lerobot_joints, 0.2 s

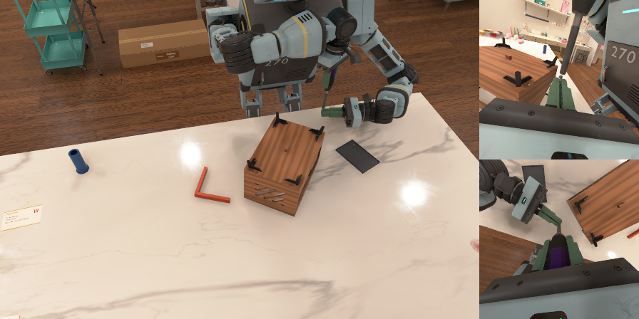R joints 137 5 -80 100 -68 97 64, 361 54 335, 0 1 -100, 56 -83 -1, 29. L joints 54 45 -41 116 130 -59 108, 364 63 196, -27 -96 -7, -96 27 0, 2. Torso joints 402. Base. Camera 1256 -431 1082, -63 13 -76, 20 98 -1
{"right_j1.pos": 137.3, "right_j2.pos": 5.2, "right_j3.pos": -80.4, "right_j4.pos": 100.2, "right_j5.pos": -68.0, "right_j6.pos": 96.6, "right_j7.pos": 63.8, "right_grip.pos": 26, "left_j1.pos": 54.4, "left_j2.pos": 45.0, "left_j3.pos": -40.8, "left_j4.pos": 116.1, "left_j5.pos": 129.9, "left_j6.pos": -59.3, "left_j7.pos": 107.6, "left_grip.pos": 2, "t1.pos": 401.8, "forward.pos": 0.0, "left.pos": 0.0, "turn_left.pos": 0.0}

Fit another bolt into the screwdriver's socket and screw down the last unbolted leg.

{"right_j1.pos": 137.3, "right_j2.pos": 5.2, "right_j3.pos": -80.4, "right_j4.pos": 100.2, "right_j5.pos": -68.0, "right_j6.pos": 96.6, "right_j7.pos": 63.8, "right_grip.pos": 0, "left_j1.pos": 54.3, "left_j2.pos": 45.0, "left_j3.pos": -40.8, "left_j4.pos": 116.1, "left_j5.pos": 129.9, "left_j6.pos": -59.3, "left_j7.pos": 107.5, "left_grip.pos": 4, "t1.pos": 401.9, "forward.pos": 0.1, "left.pos": 0.0, "turn_left.pos": 0.0}
